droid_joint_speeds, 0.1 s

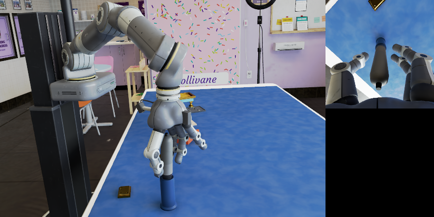R joints 36 63 -18 48 -10 86 -140, 589 -510 141, -4 0 -100, 41 91 -2, 62, tips 0 -43 176, 30 42 178, 0 42 178, -30 123 158. Torso joints 747. Base. Camera 780 -1210 504, -26 92 -28, 96 26 -6

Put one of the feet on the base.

[0.01, -0.03, 0.00, -0.01, -0.02, 0.05, -0.02, 0.59, 0.000, 0.000, 0.000, 0.000, 0.000, 0.000, 0.000, 0.000, 0.000, 0.000, 0.005, -0.010, 0.001, 0.000, 0.000, 0.00]
